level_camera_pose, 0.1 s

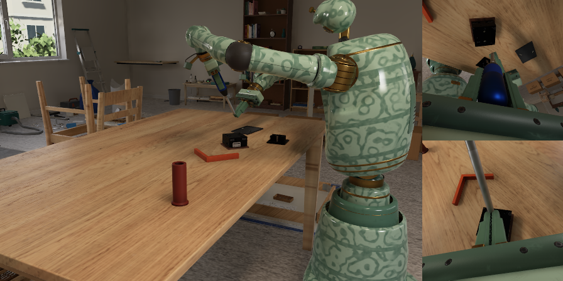R 107 292 1587, -58 65 -48, -64 0 77, 2. L 35 161 1527, 39 86 34, -14 -31 94, 34. Base. Camera 427, 0 25 97, 100 0 0
R527573647442565452436500577002 L509540632539586534486469594034 B500500500

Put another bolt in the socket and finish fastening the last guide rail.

R527573647441564451436500577003 L509541632540586533487469594000
